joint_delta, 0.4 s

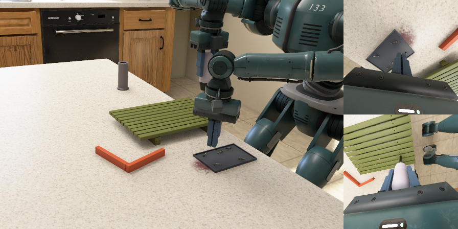R joints 96 26 -87 102 -84 94 -13, 425 -60 184, 1 0 -100, -100 0 -1, 33. L joints 84 27 -94 78 -93 82 -93, 531 128 57, 0 0 -100, 57 -82 0, 2. Torso joints 323. Base. Camera 1110 766 490, -52 -76 -39, -84 54 7

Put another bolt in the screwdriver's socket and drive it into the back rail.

R499501500500500499500467 L486520523516520472529498
